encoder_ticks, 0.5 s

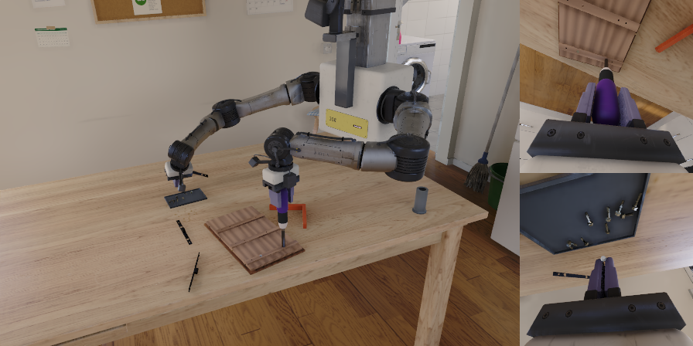R joints 73 35 -83 67 54 -99 -47, 638 -366 62, -2 -50 -87, 98 -17 8, 2. L joints 87 38 -85 95 88 -94 -32, 558 187 187, 0 1 -100, -100 -3 0, 35. Torso joints 414. Base. Camera 1201 984 763, -52 -73 -43, -80 60 -4
2883,2447,1103,2811,2659,920,1509,2,3041,2481,1084,3127,3054,975,1686,35,414,0,0,2048

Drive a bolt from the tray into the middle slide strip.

2864,2478,1113,2949,2527,998,1700,4,3050,2475,1061,3200,2989,971,1756,1,414,0,0,2048
